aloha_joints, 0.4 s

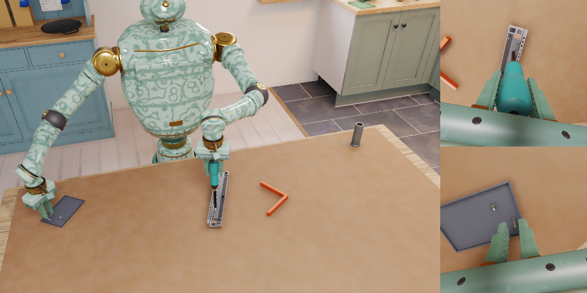R joints 18 50 -3 76 86 -110 -23, 412 -544 46, 0 1 -100, 77 -64 -1, 16. L joints 81 13 -70 72 113 -124 78, 553 67 217, 1 0 -100, -34 -94 0, 37. Torso joints 343. Base. Camera 1577 -175 1108, -78 20 -60, 26 97 -1
[1.407, 0.224, -1.224, 1.252, 1.967, -2.157, 1.354, 0.34, 0.316, 0.873, -0.046, 1.330, 1.499, -1.929, -0.401, 0.15, 0.343, 0.000, 0.000, 0.000]

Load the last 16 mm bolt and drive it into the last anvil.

[1.407, 0.227, -1.223, 1.256, 1.968, -2.157, 1.355, 0.25, 0.315, 0.870, -0.051, 1.330, 1.488, -1.923, -0.399, 0.15, 0.343, 0.000, 0.000, 0.000]
